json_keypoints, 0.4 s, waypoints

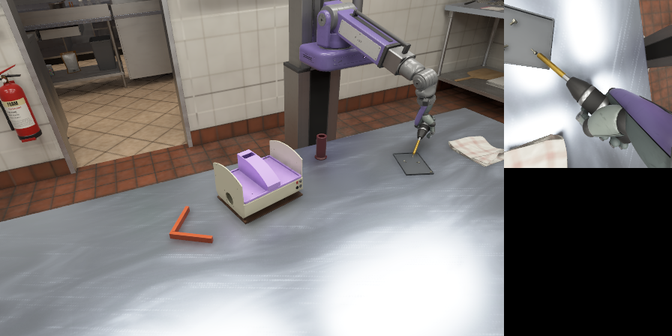R 612 128 40, 57 50 -65, -59 -29 -75, 0, tips 36 65 103, 19 32 76, 5 28 74, -9 26 68, -20 28 64. Base. Camera 1528 -959 711, -80 26 -53, 35 93 -6
{"arm": {"points": [543.3, 67.5, 118.3, 617.5, 131.1, 47.9, 605.6, 125.2, 32.9], "thumb": [36.1, 65.2, 102.5], "index": [19.1, 31.6, 76.5], "middle": [5.5, 28.5, 74.1], "ring": [-8.7, 26.0, 68.4], "little": [-20.3, 28.2, 64.4]}, "base": [0.0, 0.0, 0.000]}

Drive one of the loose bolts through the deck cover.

{"arm": {"points": [547.5, 59.7, 114.8, 621.5, 122.9, 43.8, 609.7, 116.8, 28.9], "thumb": [33.6, 73.4, 97.5], "index": [18.4, 29.8, 51.8], "middle": [5.1, 28.0, 72.0], "ring": [-8.5, 29.1, 53.8], "little": [-16.3, 29.7, 60.2]}}
